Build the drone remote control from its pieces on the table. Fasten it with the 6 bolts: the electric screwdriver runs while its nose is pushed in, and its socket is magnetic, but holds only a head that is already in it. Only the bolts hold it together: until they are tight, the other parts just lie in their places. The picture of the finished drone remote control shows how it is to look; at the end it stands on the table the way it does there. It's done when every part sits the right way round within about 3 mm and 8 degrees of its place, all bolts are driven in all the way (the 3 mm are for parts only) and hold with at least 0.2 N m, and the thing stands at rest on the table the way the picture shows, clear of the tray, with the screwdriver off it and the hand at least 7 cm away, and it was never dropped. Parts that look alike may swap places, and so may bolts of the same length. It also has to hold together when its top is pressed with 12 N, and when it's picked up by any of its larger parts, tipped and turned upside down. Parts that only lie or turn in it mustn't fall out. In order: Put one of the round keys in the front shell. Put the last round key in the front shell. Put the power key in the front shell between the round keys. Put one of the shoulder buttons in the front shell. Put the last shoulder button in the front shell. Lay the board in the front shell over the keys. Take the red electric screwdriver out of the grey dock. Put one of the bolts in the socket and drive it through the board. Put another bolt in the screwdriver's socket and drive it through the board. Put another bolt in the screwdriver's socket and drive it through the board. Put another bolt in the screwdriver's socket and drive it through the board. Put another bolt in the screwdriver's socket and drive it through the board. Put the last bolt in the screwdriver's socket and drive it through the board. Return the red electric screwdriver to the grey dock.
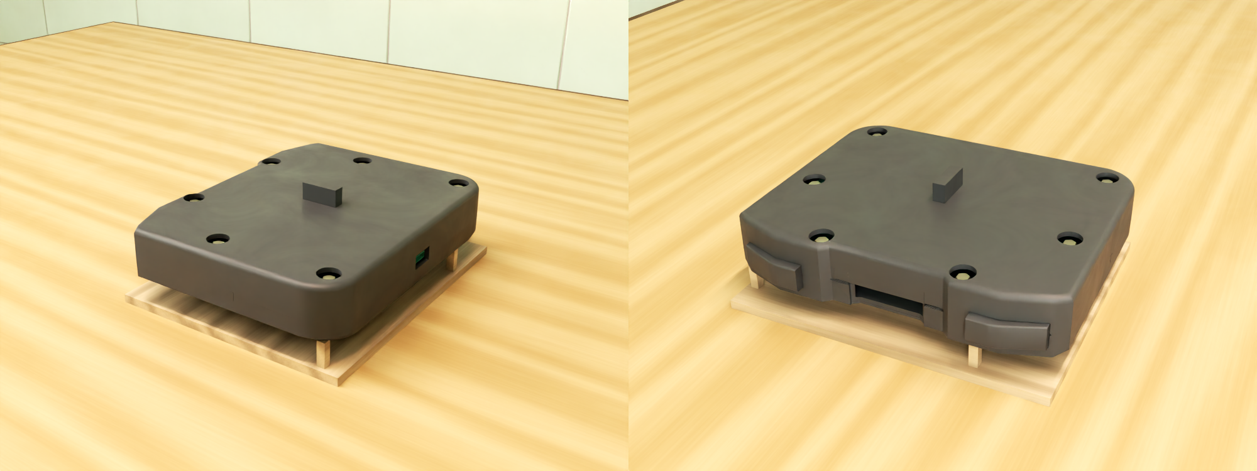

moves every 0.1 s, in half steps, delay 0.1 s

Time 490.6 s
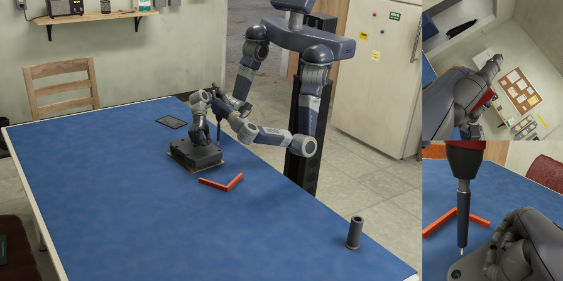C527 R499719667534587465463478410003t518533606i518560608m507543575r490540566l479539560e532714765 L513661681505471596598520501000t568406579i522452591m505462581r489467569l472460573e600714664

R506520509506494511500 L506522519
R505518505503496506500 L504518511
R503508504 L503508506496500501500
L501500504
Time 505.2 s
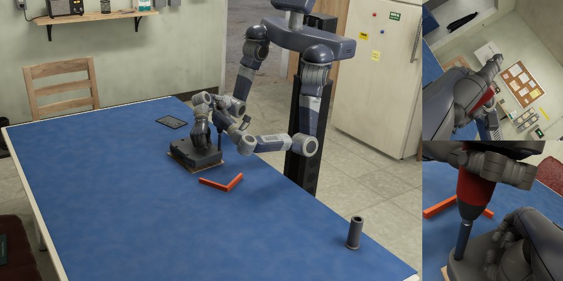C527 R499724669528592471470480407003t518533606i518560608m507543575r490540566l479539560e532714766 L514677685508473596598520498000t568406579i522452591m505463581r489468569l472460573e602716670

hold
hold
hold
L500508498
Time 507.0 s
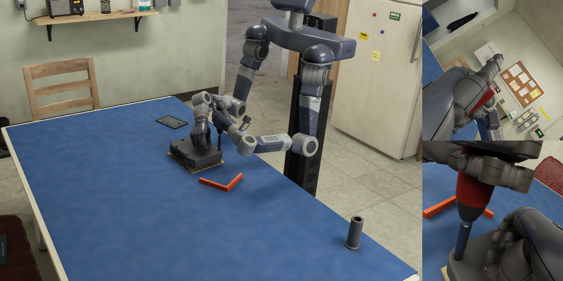C527 R499724669528592471470480407003t518533606i518560608m507543575r490540566l479539560e532714766 L514677684508473596598520498000t569406579i522452590m505463581r489468569l472460573e602716670

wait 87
R502506500
R502516500
R502518500 L500502500
R500514502 L500500500
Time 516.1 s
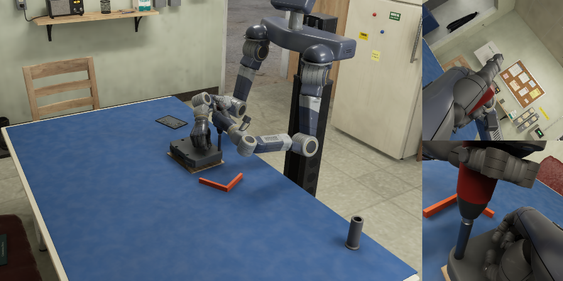C527 R500726669528592471470480407003t518533606i518560608m507543575r490540566l479539560e533714766 L514677684508473596598520498000t569406579i522452590m505463581r489468569l472460573e602716670

R500510502 L500496500
Rt499500501 L500492500
L500490500e502498491
Rt498499501 L502482500
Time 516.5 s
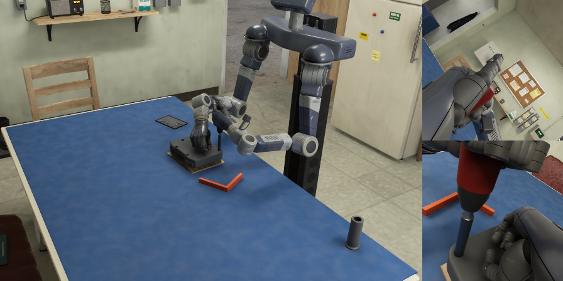C527 R499727669528592471470480407003t519534606i518560608m507543575r490540566l479539560e533715766 L514676685508473596598520498000t569406579i522452590m505463581r489468568l472460573e602716670

L504476501r500499495
Rt497500501 L500478502
R500500502 L498484500
R499488504500502500500 L500488502
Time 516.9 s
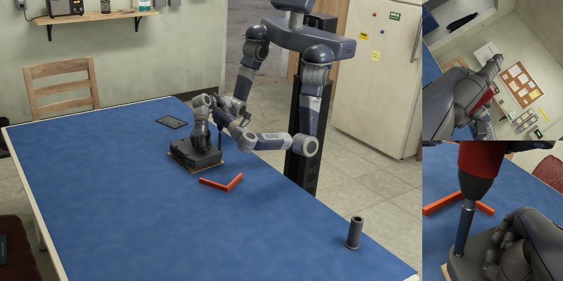C527 R499727669527592471470480407003t519534606i518560608m507543575r490540566l479539560e533715766 L514672684507472596598520498000t568406579i522452590m505463581r489468568l472461573e602716668

R490474520500506502500 L503490504
R481464540502512502500i500499500 L503488506
R473468562507518503500t501501500 L503486506
R466480578509522502500 L503486506496500503500
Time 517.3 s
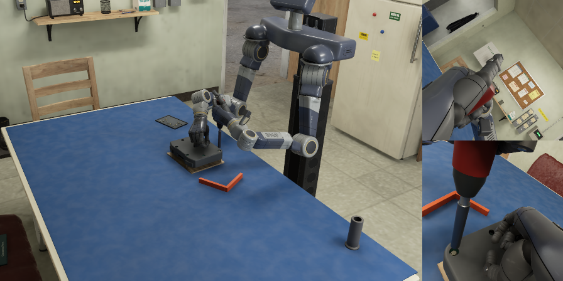C527 R497722673525592471465481408003t516533607i518560608m507543575r490540566l479539560e533715767 L514670684507472596598520498000t568406579i522453590m505463581r489468568l472461573e602716668

R461490587509524502500 L503486504
R462494589509524502500 L503488504
R459498587509524502500 L503488504
R457502587511524502500 L503488504
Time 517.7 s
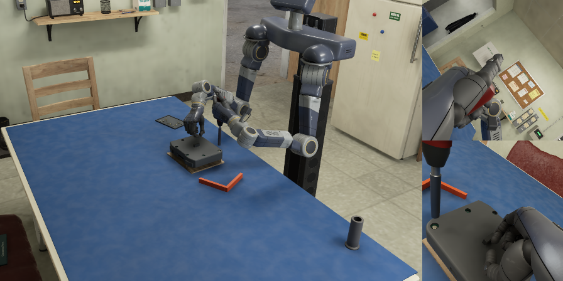C527 R489719691519594473450485415002t517534607i518560608m507543575r490540566l479539560e538717772 L514668685508474596598521498000t568406579i522453590m505463581r489468568l472461573e602715667

R457504585511524502500 L502488502
R459504583509524504500 L502488502
R461502583509524504500 L503488504
R463498584511526502500 L503488504
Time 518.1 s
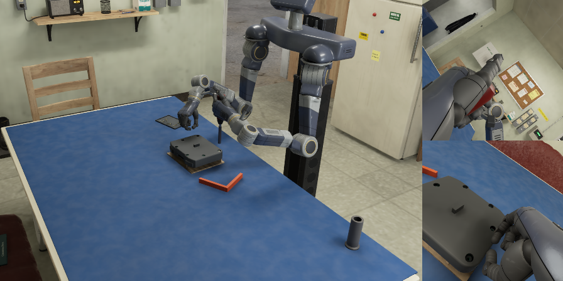C527 R479720709512596476435489425002t517534607i518560608m507543575r490540566l479539560e542718776 L514666685508473596598521498000t568406579i522453590m505463581r489468568l472461573e601715667

R463502584511526502500 L503490504
R461506585509524504500 L500490502498500500500
R459510587509524504500 L502492502
R459510585509524504500 L504492501
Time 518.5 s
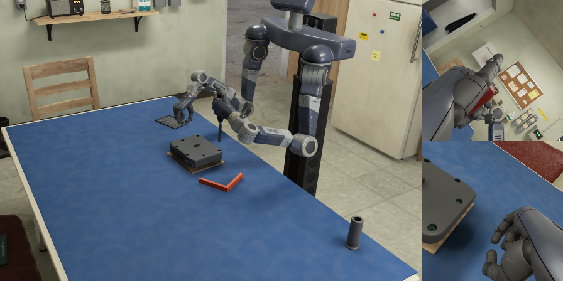C527 R470721728505598481422493438002t517534607i518560608m507543575r490540566l479539560e544718778 L515664685508474596598521498000t568406579i522453590m505463581r489468568l472461573e601715666

R457510585509524504500 L504490501
R457512583509524504500 L502490502
R456516581509526504500 L503490504
R458516581509526504500 L503490504500500498500
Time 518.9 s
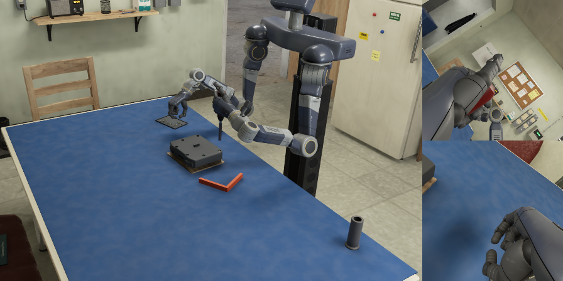C527 R460724747500599487412494453002t517534607i518560608m507543575r490540566l479539560e544718779 L515662685508474596598521498000t568406579i522453590m505463581r489468568l472461573e601715665

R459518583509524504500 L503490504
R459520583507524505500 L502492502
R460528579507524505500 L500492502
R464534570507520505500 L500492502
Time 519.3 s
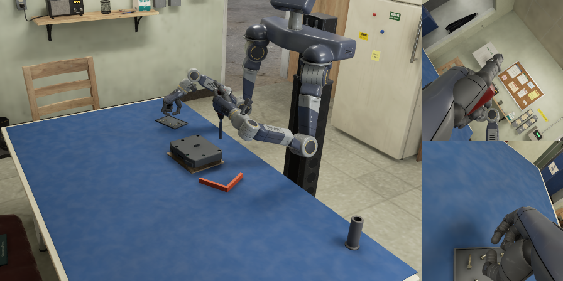C527 R451728765495600493405493470002t517534607i518560608m507543575r490540566l479539560e543718779 L515661686507474596598519498000t568406579i522453590m505463581r489468568l472461573e601714665

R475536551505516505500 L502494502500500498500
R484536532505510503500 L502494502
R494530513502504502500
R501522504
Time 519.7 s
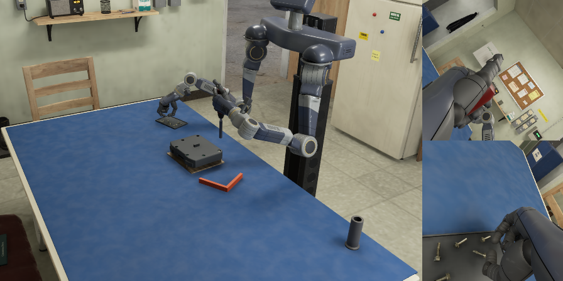C527 R444736777492600498402492482002t517534607i518560608m507543575r490540566l479539560e543718779 L515660686507473596598518498000t568406579i522453590m505463581r489468568l472461573e600714665

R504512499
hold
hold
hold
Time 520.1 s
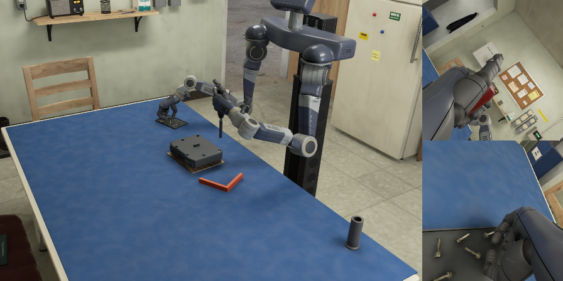C527 R444739777492600498402492482002t517534607i518560608m507543575r490540566l479539560e545719779 L515660686507473596598518498000t568406579i522453590m505463581r489468568l472461573e600714665

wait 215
R502494500
R502482500500502498500 L502500500
R509474494499504494500 L504504499
R521476484498506490500 L506508501498500502500
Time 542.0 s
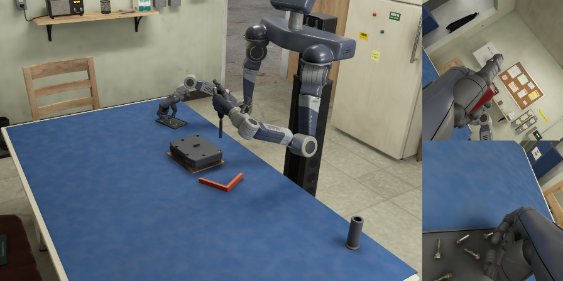C527 R444738777493600498402492483002t517534607i518560608m507543575r490540566l479539560e544718779 L514660686507473596598518498000t568406579i522453590m505463581r489468568l472461573e600714665

R528490476500506488500 L506510501
R525508479504504491500 L505510503500500498500
R517520485505504495500 L503506504
R509522494 L503502504
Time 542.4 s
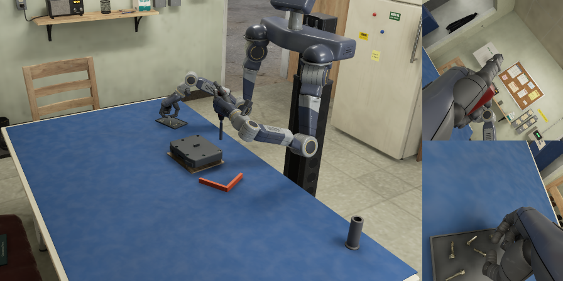C527 R449736773500600499401500486002t517534607i518560608m507543575r490540566l479539560e544718779 L515662686507473596598518498000t568406579i522453590m505463581r489468568l472461573e601715666

R504516499
hold
hold
hold
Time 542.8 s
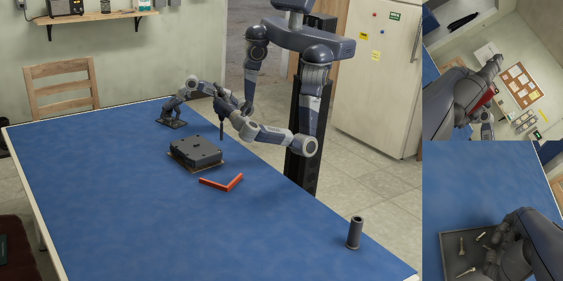C527 R450740772501600500401501488002t517534607i518560608m507543575r490540566l479539560e546719779 L515663686507473596598518498000t568406579i522453590m505463581r489468568l472461573e602715667

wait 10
R502500500
R502502500
R502504500498498500500
R502506502
R502508502
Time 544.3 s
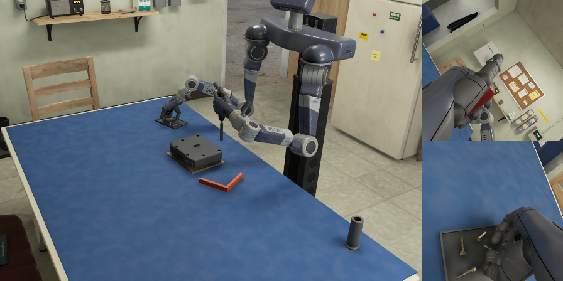C527 R450740772501600500401500487002t517534607i518560608m507543575r490540566l479539560e546719779 L515663686507473596598518498000t568406579i522453590m505463581r489468568l472461573e602715667

R502506502
R502502500
R500502500
Rt500503500i500496500
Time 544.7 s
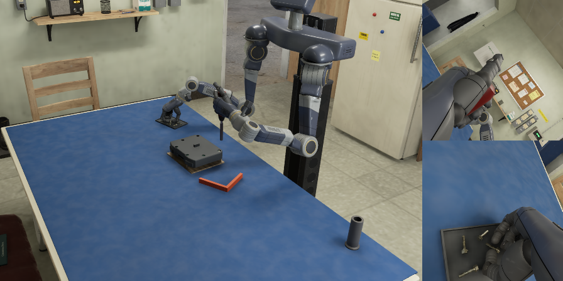C527 R450742772501600499401500487002t517534607i518560608m507543575r490540566l479539560e547719779 L515663686507473596598518498000t568406579i522453590m505463581r489468568l472461573e602715667

Rt500504500i500495500
hold
Ri500495500
R502496502t500502500i500496500
